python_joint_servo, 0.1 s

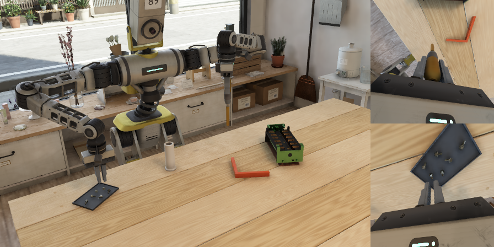R joints 90 81 -114 122 -102 72 43, 319 -342 44, -3 0 -100, -1 -100 0, 9. L joints 108 58 -82 121 -70 105 119, 342 216 288, 0 0 -100, 79 -61 0, 30. Torso joints 368. Base. Camera 1512 -602 760, -81 43 -40, 48 87 -5
right.servo_j([1.577, 1.408, -1.986, 2.124, -1.772, 1.249, 0.754])
right.gripper.move(0.009)
left.servo_j([1.880, 1.010, -1.426, 2.120, -1.214, 1.824, 2.079])
left.gripper.move(0.030)
torso.move(0.368)
base.move(0.000, 0.000, 0.000)

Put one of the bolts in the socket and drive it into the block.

right.servo_j([1.532, 1.388, -2.004, 2.099, -1.806, 1.195, 0.771])
right.gripper.move(0.010)
left.servo_j([1.881, 1.010, -1.424, 2.120, -1.211, 1.826, 2.080])
left.gripper.move(0.020)
